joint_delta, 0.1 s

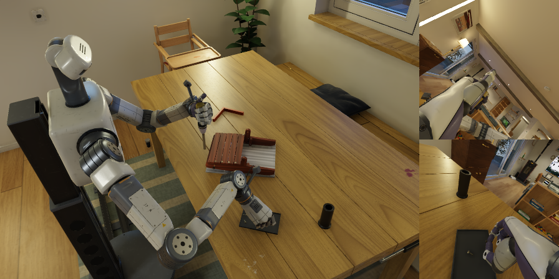R joints 32 54 -48 103 20 -89 112, 545 -392 36, 20 8 -98, 34 -94 0, 0, tips 18 41 105, 19 54 107, 7 45 63, -10 43 56, -22 42 51. L joints 38 12 -42 104 127 -41 18, 396 -130 414, -71 -66 24, -70 65 -31, 0, tips 69 -93 80, 22 -49 86, 5 -44 82, -11 -41 78, -29 -46 74. Torso joints 681. Base. Camera 132 -1002 1037, 27 73 -63, 92 -40 -7

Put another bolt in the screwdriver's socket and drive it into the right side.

R495513504523514514486501t502511494i502489493m500500501r500500500l500500500 L502501499501499500501500t496498500i500501497m500500496r500500496l500500499 B500500500
